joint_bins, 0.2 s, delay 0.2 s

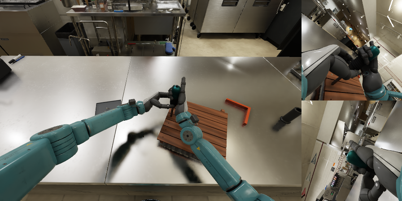R joints 16 13 -31 93 -125 -18 -115, 560 -62 225, 48 79 39, 86 -51 -2, 0, tips 66 96 78, 20 29 81, 5 25 66. L joints 57 10 -77 49 0 40 141, 533 -101 151, -35 -94 7, -94 35 0, 27, tips 15 -26 124, 20 -69 125, 4 -68 125. Torso joints 298. Base. Head 0 48. Camera 150 0 591, 67 0 -74, 0 -100 0

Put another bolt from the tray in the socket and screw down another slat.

128 128 128 128 128 128 128 0 128 128 128 128 128 128 128 128 128 128 128 128 127 128 129 128 33 128 128 128 128 128 128 128 128 128 128 128 128 128 128 128
